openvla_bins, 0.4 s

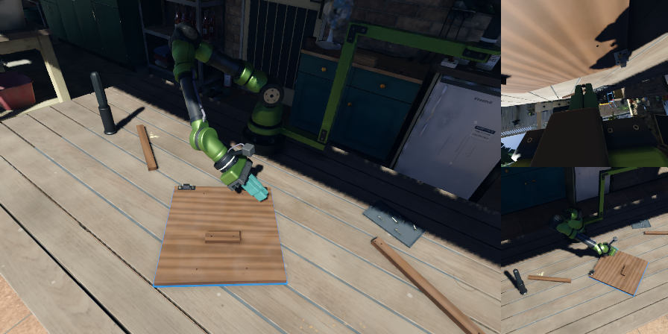R 30 75 770, 68 67 30, 25 -59 77, 6. Camera 593, 8 -78 -62

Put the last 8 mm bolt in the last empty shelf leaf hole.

133 114 131 141 93 166 0
